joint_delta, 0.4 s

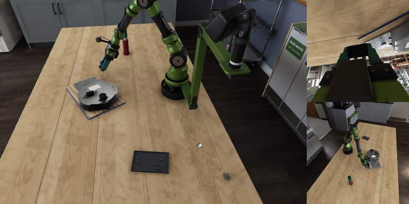R joints 15 25 -25 119 62 35 72, 400 -208 74, 51 2 -86, -4 100 0, 55. Camera 250 957 765, -9 -75 -65, -99 13 0

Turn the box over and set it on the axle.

R270519341449235537950490
